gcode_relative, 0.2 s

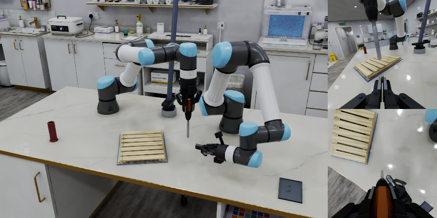R 477 266 294, 1 2 -100, -62 78 1, 30. L 495 334 98, -29 -95 -13, -94 30 -14, 2. Camera 1807 642 905, -85 -32 -41, -34 94 -2

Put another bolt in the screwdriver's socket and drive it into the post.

T1 G91 G1 X0.0 Y0.0 Z0.0 A0.0 B0.0 C0.0 S21.3
T2 G91 G1 X-7.6 Y-28.4 Z0.3 A-1.1 B6.1 C1.6 S0.0
